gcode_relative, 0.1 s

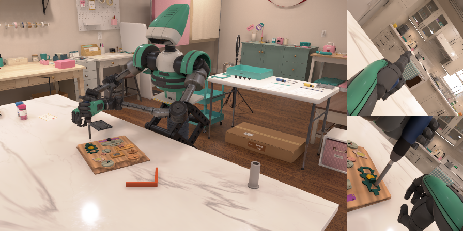R 603 -134 85, 30 18 -94, 85 39 35, 4, tips 17 33 106, 18 61 108, 6 43 74, -10 40 66, -22 39 60. L 647 -92 241, 65 -76 4, -76 -65 0, 0, tips 66 -95 79, 21 -40 77, 5 -39 76, -11 -35 73, -29 -44 74. Base. Camera 1405 1267 713, -70 -63 -34, -68 74 2

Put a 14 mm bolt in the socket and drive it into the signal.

T1 G91 G1 X0.9 Y0.5 Z-0.1 A-0.3 B-0.2 C0.0 S3.3
T2 G91 G1 X-0.1 Y-0.1 Z-0.6
